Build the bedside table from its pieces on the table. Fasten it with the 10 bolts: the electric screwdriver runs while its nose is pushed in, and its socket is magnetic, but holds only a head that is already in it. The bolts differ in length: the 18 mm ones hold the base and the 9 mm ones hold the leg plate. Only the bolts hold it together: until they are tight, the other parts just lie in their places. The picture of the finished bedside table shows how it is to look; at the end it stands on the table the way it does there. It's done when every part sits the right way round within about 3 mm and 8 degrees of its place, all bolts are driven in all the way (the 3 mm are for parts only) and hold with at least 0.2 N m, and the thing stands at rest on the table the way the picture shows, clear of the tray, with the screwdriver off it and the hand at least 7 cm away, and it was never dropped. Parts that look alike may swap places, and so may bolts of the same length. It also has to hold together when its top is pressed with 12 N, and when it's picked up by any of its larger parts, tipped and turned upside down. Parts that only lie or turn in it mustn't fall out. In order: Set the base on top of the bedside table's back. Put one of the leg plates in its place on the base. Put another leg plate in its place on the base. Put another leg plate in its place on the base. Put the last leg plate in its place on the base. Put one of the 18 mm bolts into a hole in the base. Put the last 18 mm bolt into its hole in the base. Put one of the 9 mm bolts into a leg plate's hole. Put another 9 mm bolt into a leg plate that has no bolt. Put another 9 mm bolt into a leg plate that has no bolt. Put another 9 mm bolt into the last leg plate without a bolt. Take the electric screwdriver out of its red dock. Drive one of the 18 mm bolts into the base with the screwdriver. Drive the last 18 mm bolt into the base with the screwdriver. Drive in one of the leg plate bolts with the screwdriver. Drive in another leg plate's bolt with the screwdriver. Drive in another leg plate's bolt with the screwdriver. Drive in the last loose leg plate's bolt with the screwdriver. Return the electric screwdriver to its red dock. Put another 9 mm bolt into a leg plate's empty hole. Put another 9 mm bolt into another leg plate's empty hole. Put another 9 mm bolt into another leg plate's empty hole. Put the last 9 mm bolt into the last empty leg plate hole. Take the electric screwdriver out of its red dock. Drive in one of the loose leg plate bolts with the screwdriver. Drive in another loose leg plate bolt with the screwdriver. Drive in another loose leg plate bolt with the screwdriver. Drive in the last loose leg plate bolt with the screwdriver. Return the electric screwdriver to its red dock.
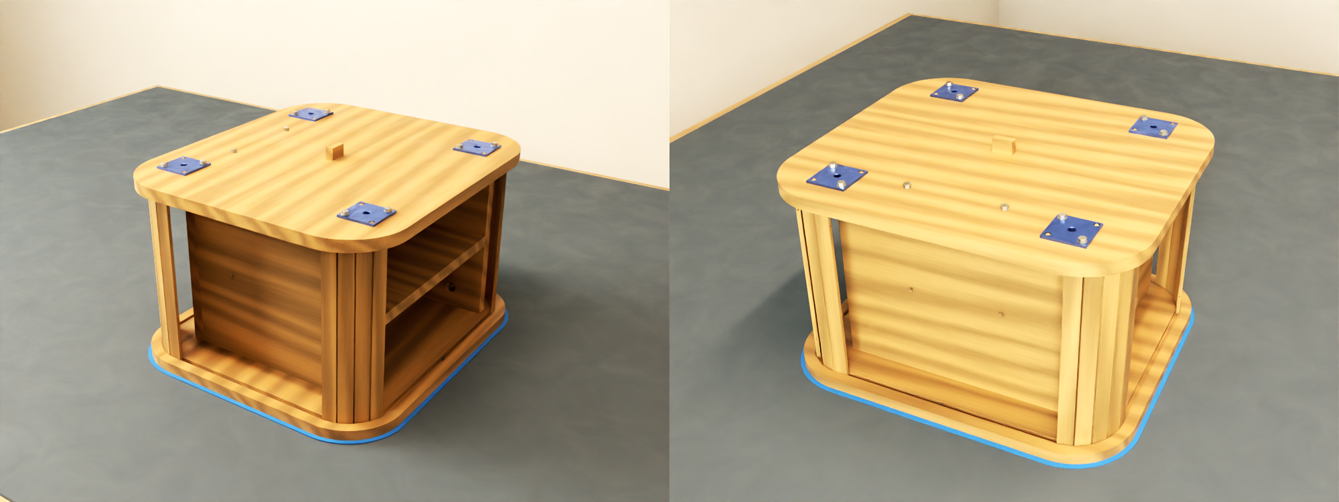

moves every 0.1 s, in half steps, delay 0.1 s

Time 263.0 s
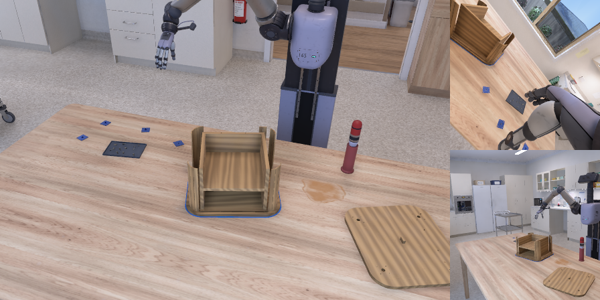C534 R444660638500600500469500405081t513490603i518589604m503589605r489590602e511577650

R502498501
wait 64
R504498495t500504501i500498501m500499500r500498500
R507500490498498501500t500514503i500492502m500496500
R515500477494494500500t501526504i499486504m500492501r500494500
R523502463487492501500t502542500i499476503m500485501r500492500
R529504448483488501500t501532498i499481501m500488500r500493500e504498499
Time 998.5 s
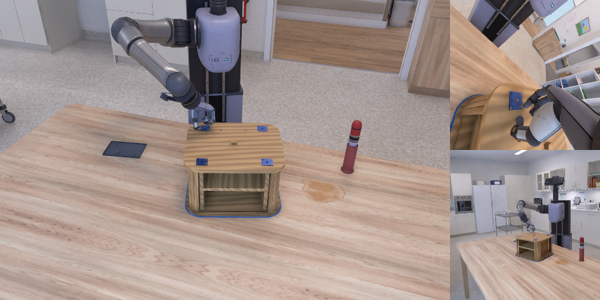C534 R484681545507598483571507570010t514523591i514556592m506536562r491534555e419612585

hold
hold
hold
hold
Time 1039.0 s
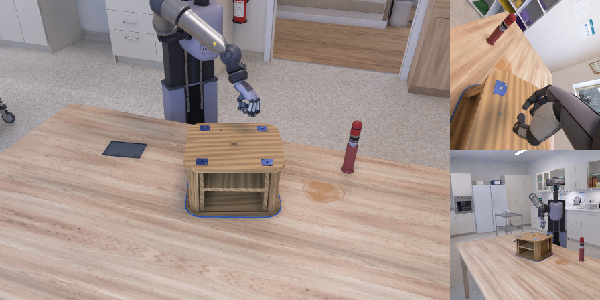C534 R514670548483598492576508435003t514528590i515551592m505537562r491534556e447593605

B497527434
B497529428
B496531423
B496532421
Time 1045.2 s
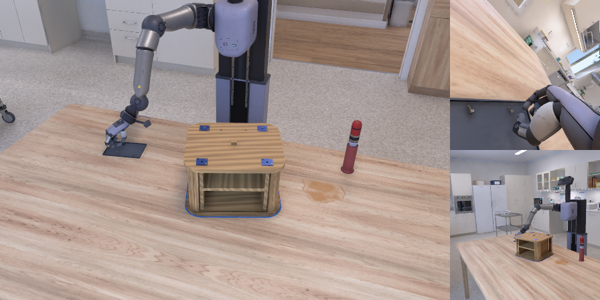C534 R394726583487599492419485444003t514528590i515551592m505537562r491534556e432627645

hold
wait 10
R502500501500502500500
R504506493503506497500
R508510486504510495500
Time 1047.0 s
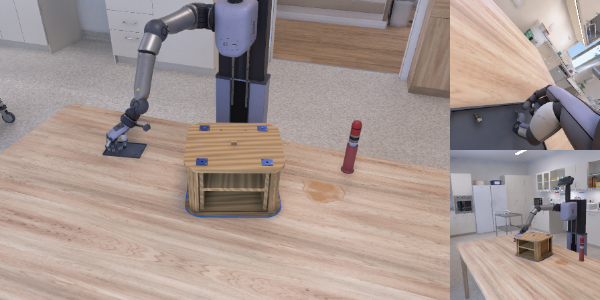C534 R396730581491599495414490450003t514528590i515551592m505537562r491534556e435631643

R503510497
R502508499
hold
hold
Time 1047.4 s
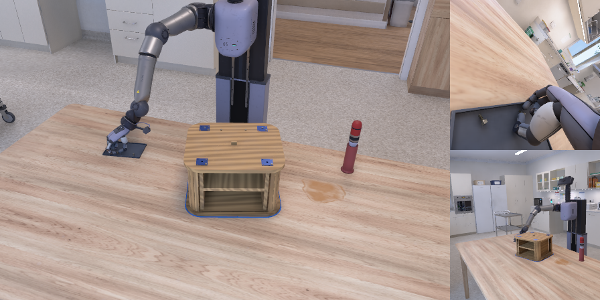C534 R396731580491600496414490450003t514528590i515551592m505537562r491534556e435633642

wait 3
Rt501499501
hold
hold
R502498501i500499500
Rt500501500i500498499
Rt501503499i501496498m500500498r500500498
Rt501504499i501496498m500500497
Rt501504499i501496499r500500497
Ri500498500m500500497
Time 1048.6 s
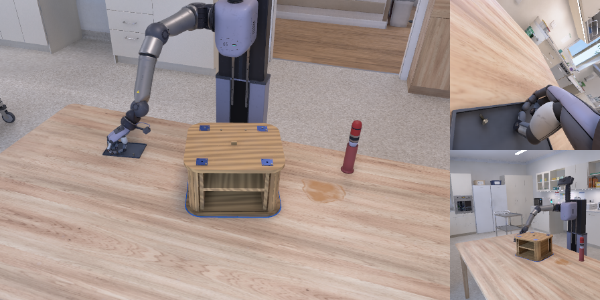C534 R396731580491600496414490450000t515532589i516547590m505537560r491534554e435633642

Rt500502500i500498500m500500497r500500498
Rt500502499i500498499r500500498
Rt500503499m500500497r500500498
Ri500498499r500500498
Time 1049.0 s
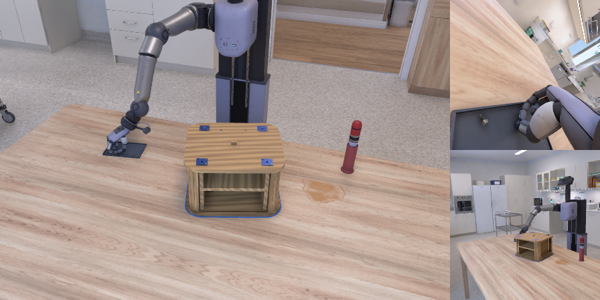C534 R396731580491600496414490450000t515533589i516545590m505537556r491534551e435633642

Rm500500498r500501498
Rm500500498r500501498
Rm500500498r500501498
Rm500501498r500501498
R502498501
Rr500501499
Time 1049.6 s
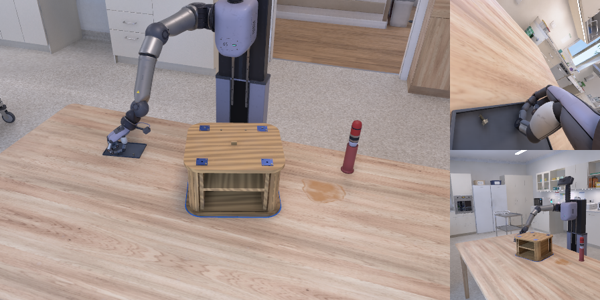C534 R396731580491600496414490450000t515534589i516545590m505538553r491536547e435633642

Ri501497499
hold
R502496501
Rt500503499i500497499
R502494501
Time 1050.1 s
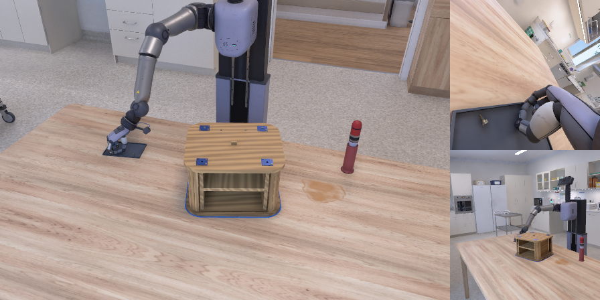C534 R396731580491600496414490450000t515534589i517545590m505538553r491536547e435633642

R502494501
R502494501t500504499
R502492501
R501492502i501496498
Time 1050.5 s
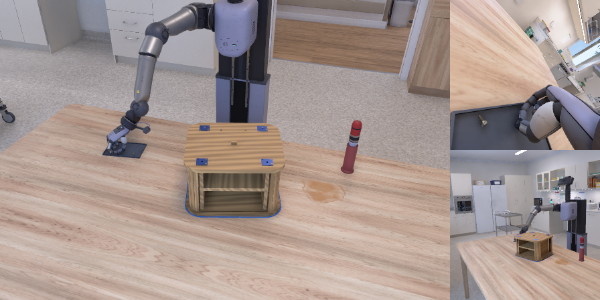C534 R396730580491600495414490450000t515534590i516545591m505538553r491536547e435633642

R501492502
hold
hold
hold
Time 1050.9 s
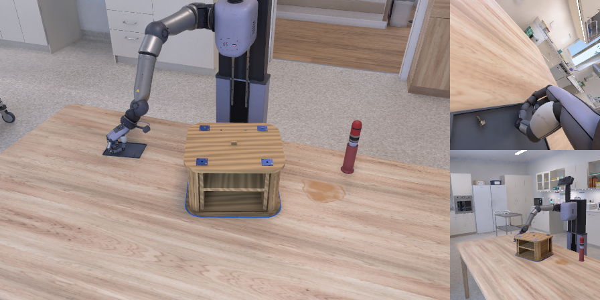C534 R396730580491600496414490450000t515534590i516545591m505538553r491536547e435632643

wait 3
R502496501i500497498
R502492501t500502499i500497499
R502486501i500498499m500500501r500499501
R501478502t500501499m500499502r500499502
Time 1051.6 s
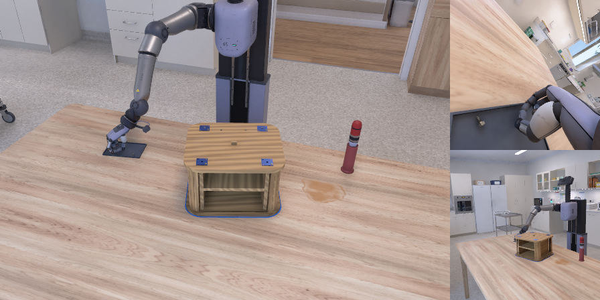C534 R396729580491600496414490450000t515534590i516545591m505538553r491536547e435631643

R501470502m500499503
R503470503i500499499m500499503r500499502
R501476502m500500503r500499502
R502484501t500501500
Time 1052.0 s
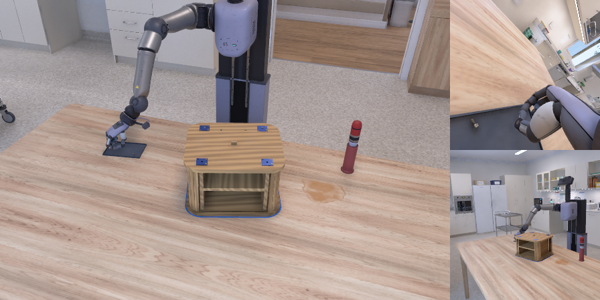C534 R396725580491599495414490450000t515534590i516545591m505536556r491535550e434628643

Rm500500502r500500502
R502494501
hold
hold
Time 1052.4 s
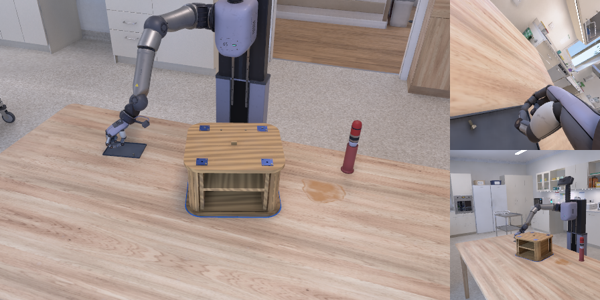C534 R396724580491600496414490450000t515534590i516545591m505536559r491535552e434627643

hold
Rm500500501
hold
hold
hold
Ri500499500
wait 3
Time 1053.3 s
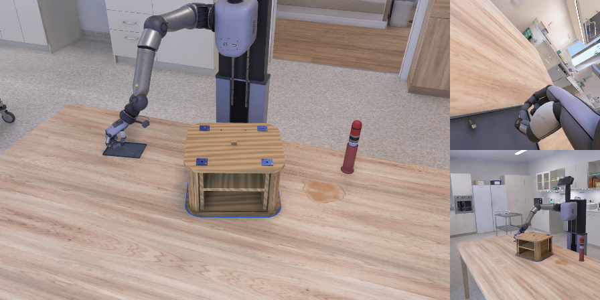C534 R396724580491600496414490450000t515534590i516545591m505536559r491535552e434627643

hold
hold
hold
hold
hold
Rr500500501
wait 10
R502492501
R502482501
R504462501
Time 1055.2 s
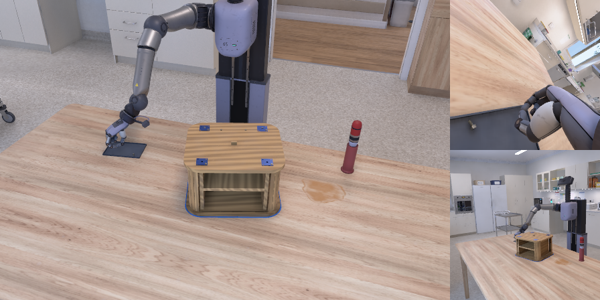C534 R396724580491600495414490450000t515534590i516545591m505536559r491535553e434626643

R504438501
R504412499
R502390501
R502376501
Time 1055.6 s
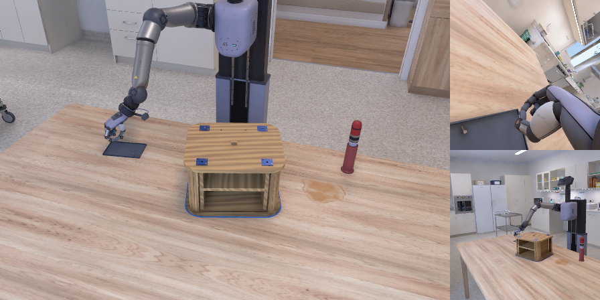C534 R396712580491599495414490450000t515534590i516545591m505536559r491535553e434617645

R502370501
R504368499
R504368501
R504372501e492430550
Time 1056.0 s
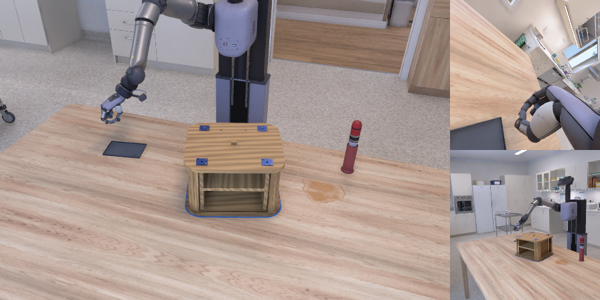C534 R396692580491599495414490450000t515534590i516545591m505536559r491535553e434603651

R504378501
R504394501
R504418501
R502444501
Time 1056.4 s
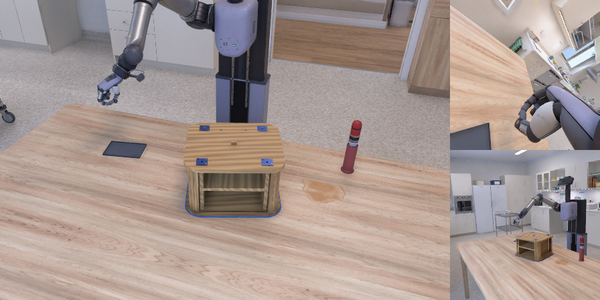C534 R396674580491599495414490450000t515534590i516545591m505536559r491535553e433594658

R502468501
hold
hold
hold
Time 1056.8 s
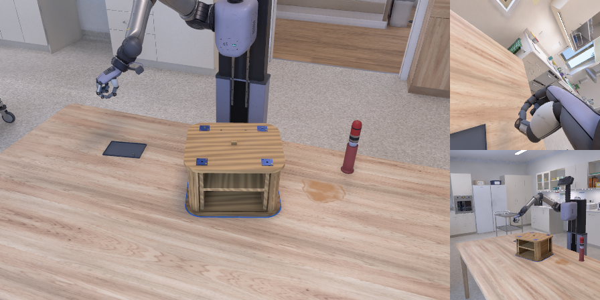C534 R396671580491600496414490450000t515534590i516545591m505536559r491535553e433593659

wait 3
B501502500
B504509500
B508519500
B512531500
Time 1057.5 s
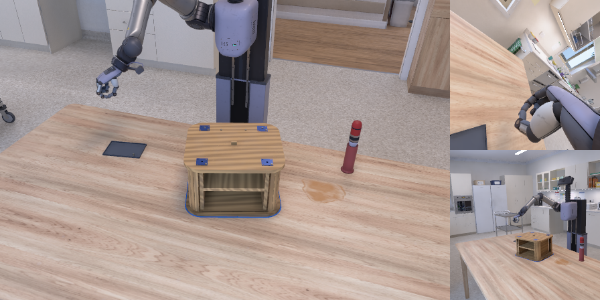C534 R397671579491600495414490450000t515534590i516545591m505536559r491535553e436592656

B517540499
B520548499
B523554499
B524559499
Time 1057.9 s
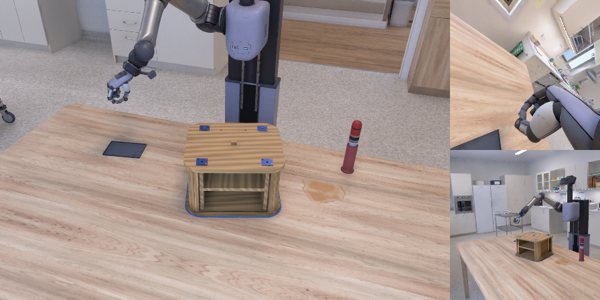C534 R412671566491599496414490450000t515534590i516545591m505536559r491535553e452592643

B525561499
B525561500
B525559500
B523555499
